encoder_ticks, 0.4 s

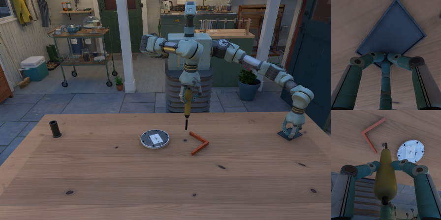R joints 111 7 -102 57 -107 119 -67, 585 -50 1039, -5 -3 -100, -26 -97 4, 23, tips 0 -20 146, 17 9 145, -16 9 146. L joints 63 55 -60 60 -141 107 66, 532 529 779, 0 0 -100, -16 99 0, 9, tips 0 13 146, 11 -6 147, -11 -6 146. Torso joints 302. Base. Camera 1533 -159 1545, -86 0 -51, 1 100 -1
3308,2129,883,2694,828,3404,1285,23,0,-20,146,17,9,145,-16,9,146,2761,2678,1369,2733,443,3269,2798,9,0,13,146,11,-6,147,-11,-6,146,302,0,0,2048

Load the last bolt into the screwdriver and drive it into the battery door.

3309,2127,882,2690,829,3406,1282,8,3,10,127,-16,-14,117,12,-8,126,2754,2676,1371,2732,445,3262,2802,10,0,13,146,11,-6,147,-11,-6,147,302,0,0,2048
